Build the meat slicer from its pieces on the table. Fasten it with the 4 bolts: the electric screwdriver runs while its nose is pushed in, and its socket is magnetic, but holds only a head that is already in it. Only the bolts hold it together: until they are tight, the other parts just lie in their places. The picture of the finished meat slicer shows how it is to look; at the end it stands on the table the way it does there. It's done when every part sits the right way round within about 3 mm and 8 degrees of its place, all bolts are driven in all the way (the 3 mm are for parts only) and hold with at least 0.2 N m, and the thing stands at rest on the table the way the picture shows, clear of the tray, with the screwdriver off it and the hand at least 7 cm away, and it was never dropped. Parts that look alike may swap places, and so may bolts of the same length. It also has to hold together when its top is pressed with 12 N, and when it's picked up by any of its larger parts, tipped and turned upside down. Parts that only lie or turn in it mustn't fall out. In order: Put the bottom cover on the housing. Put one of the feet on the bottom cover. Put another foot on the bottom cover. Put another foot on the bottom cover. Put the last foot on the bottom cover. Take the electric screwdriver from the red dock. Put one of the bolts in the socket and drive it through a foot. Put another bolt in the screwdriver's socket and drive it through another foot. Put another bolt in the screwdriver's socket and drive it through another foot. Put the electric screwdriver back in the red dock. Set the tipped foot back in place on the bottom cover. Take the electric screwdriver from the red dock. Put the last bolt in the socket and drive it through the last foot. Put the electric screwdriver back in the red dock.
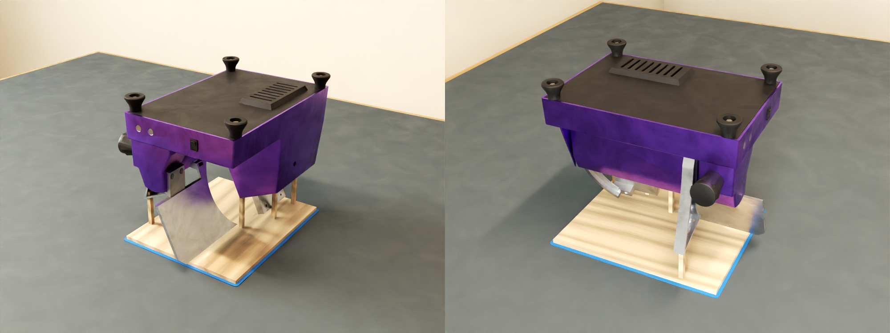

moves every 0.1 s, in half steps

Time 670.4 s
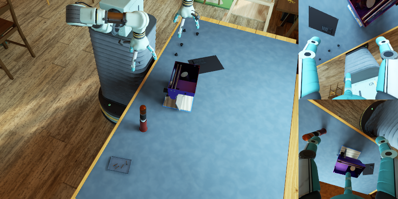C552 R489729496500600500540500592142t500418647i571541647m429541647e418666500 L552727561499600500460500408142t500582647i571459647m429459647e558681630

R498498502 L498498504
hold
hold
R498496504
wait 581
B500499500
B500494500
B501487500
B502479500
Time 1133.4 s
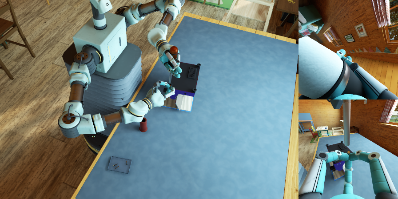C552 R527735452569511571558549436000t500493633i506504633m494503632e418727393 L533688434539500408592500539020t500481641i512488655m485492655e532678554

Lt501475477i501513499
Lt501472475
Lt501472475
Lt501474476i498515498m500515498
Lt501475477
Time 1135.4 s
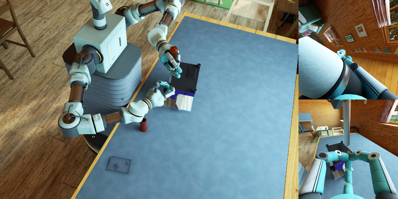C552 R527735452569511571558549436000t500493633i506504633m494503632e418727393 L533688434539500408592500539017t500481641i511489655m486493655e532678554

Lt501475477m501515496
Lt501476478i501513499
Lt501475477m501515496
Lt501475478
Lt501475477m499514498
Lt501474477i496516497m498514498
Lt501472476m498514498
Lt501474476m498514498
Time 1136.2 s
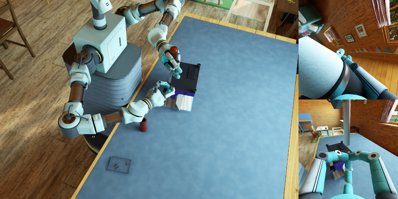C552 R527735452569511571558549436000t500493633i506504633m494503632e418727393 L533688434539500408592500539015t500485644i514487656m488494654e532678554

Lt501472475
Lt501472475i498515497m498514498
Lt501475477m497513499
R497490506 Lt501476478
R495482508 Lt501476478i499514498m498514498
R495476508 Lt501476478i499514498m498514498
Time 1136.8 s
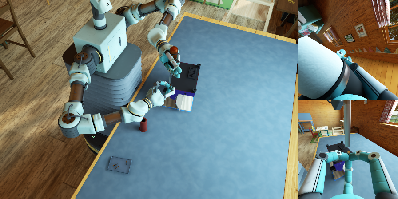C552 R527734452569511571558550436000t500493633i506504633m494503632e418726393 L533688433539500408592500539021t500481641i511488655m482490656e532678554

R497478506 Lt501474477
R498480504 Lt501474476i499514498m500515498
R498484504 Lt501474477m502516497
R500488504 Lt501473476m503517496
R500490504 Lt501475477i499514498m504517496
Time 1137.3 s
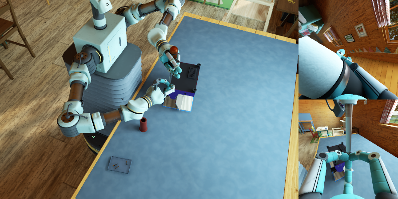C552 R527731452569511571558549435000t500493633i506504633m494503632e418725394 L533688434539500408592500539022t500481641i513488655m482490656e532678554

R500492502 Lt501473476
R498494500 Lt501473476
R494496503 Lt501474476
R490496505 Lt501472475
R491496509 Lt501472475
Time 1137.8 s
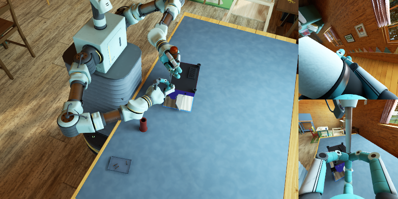C552 R527730452569511571558550436000t500493633i506504633m494503632e417725394 L533688434539500408592500539020t500481641i513487655m485492655e532678554

R493496511 Lt501474476
R499496512 L496496502500504500500t501474476
R503498510 L494496503500510500500t501474476
R507498505 L492496501500516502500t501475477
R508498499 L490496503502518502500t501475477
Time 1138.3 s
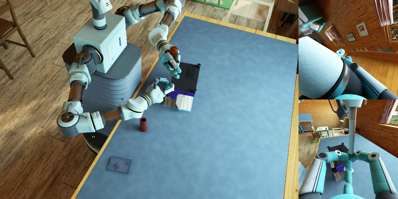C552 R527730453569511571558549436000t500493633i506504633m494503632e418725394 L532688433535499406594500535021t500480640i513487655m485492655e533679555

R506496495 L490496503502518502500t501475477
R501496494 L490496503502518500500t501475477i498515497
R496496496 L490496501502518500500t501475477
R492496501i486491489 L488496501502520500500t501475477
R494498503 L486496501500528500500t501476478i499514498
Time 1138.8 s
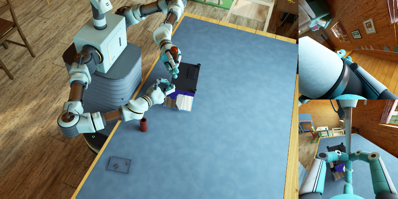C552 R527730452569511571558549436000t500493633i506504633m494503632e418725394 L530688432522500403597500522019t500479640i511489654m485492655e536682558

R497502506i486491487 L480496504500538500500t501476478i499514498
R499504506 L476496504502546500500t501476479
R501502506 L474496506502550500500t501477479i500514498
L473494508502552500500t501474477
R498494504 L471496509502552500500t501473477i500513499
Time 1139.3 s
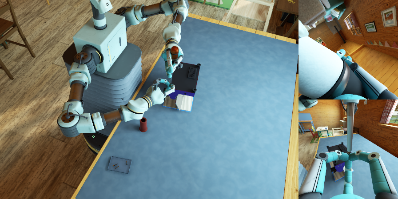C552 R527731452569511571558549436000t500493633i506504633m494503632e418725394 L525688432496499400600501496018t500482642i511488655m485492655e540688561

R500492504 L479496510500540500500t501475477
R502490504 L487496507t501473476i500514498
R502492502 Lt501474476i500514498
R498494500 Lt501475478i496516497m499514498
R494496501 Lt501476478i496517497
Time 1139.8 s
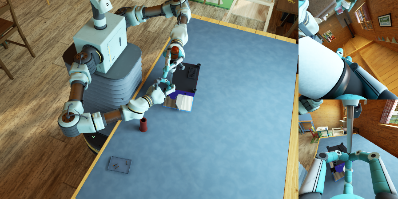C552 R528730452569511571558550436000t500493633i506504633m494503632e418725394 L522688433475499403597501475024t500480641i517485657m484492655e542692561

R490496503 Lt501475478i495517497
R491496509 Lt501473476
R493496511 Lt501474477i495517496m502516497
R499496512t500512490 L494496505502504498500t501472476
R503498510 L492498505502512498500t501474477i495517496
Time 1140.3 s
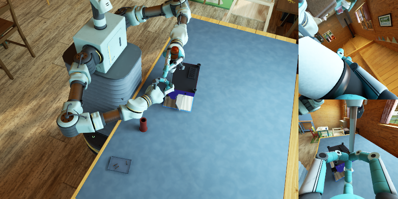C552 R526730453569511571558549436000t500493633i506504633m494503632e417725394 L522688433475499403597501475024t500481641i516485656m483491656e542692561

R507498505 L488498505502516500500t501472475i495518496
R506498499 L489498507502520500500t501470475i496517496
R506498495 L487496507502520500500t501471475i495518495
R502498496 L489496509502520500500t501472475i497517495
R498498498i486491488 L487496509502520500500t501473475m503516497
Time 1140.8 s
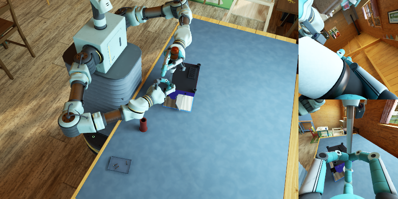C552 R528730452569511571558550436000t500493633i506504633m494503632e418725394 L520688433464499407593501464021t500481641i513487656m483491656e542694559

R492496501 L489496509500520498500t501473475i499515495
R492494503 L491496507500516498500t501474476i500514496m502516497
R497492508 Lt501475477i502512498m504517496
L497496506502504500500t501475477i505511500
R499492508 Lt501475477m507519495
